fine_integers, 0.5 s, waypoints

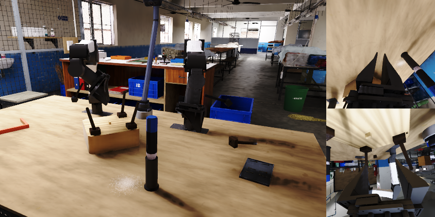R 330 -18 938, -34 69 -64, -87 -49 -7, 75. L 367 425 895, 24 -4 -97, 97 2 24, 17. Camera 1135 604 1220, -88 -37 -30, -39 92 2
33044,-1808,93833,-21564,12228,9551,7462,36656,42457,89499,20599,20834,2130,1702

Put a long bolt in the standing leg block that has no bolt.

33041,-1818,93828,-21563,12255,9550,7462,35061,58918,81553,20327,25522,2558,1702
